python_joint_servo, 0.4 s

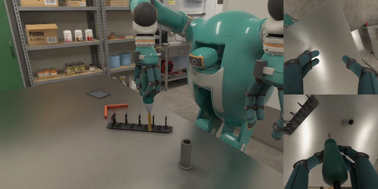R joints 120 20 -94 64 -64 77 144, 505 93 1026, 4 6 -100, -17 98 5, 15, tips 0 -16 144, 12 22 146, -12 9 144. L joints 105 98 -91 102 -73 87 85, 415 429 1043, 0 0 -100, 50 87 0, 60, tips 0 39 146, 12 -37 147, -12 -38 147. Torso joints 475. Base. Camera 837 625 1259, -48 -80 -36, -85 52 -2
right.servo_j([2.095, 0.353, -1.647, 1.110, -1.115, 1.340, 2.511])
right.gripper.move(0.015)
right.move_thumb(0.000, -0.016, 0.144)
right.move_index(0.012, 0.022, 0.146)
right.move_middle(-0.012, 0.009, 0.144)
left.servo_j([1.830, 1.706, -1.590, 1.788, -1.275, 1.510, 1.479])
left.gripper.move(0.060)
left.move_thumb(0.000, 0.039, 0.146)
left.move_index(0.012, -0.037, 0.147)
left.move_middle(-0.012, -0.038, 0.147)
torso.move(0.475)
base.move(0.000, 0.000, 0.000)

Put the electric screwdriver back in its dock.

right.servo_j([2.156, 0.153, -1.583, 0.904, -1.097, 1.389, 2.408])
right.gripper.move(0.000)
right.move_thumb(0.000, 0.005, 0.133)
right.move_index(0.012, -0.006, 0.133)
right.move_middle(-0.012, 0.002, 0.141)
left.servo_j([1.830, 1.706, -1.590, 1.789, -1.275, 1.510, 1.480])
left.move_index(0.012, -0.038, 0.147)
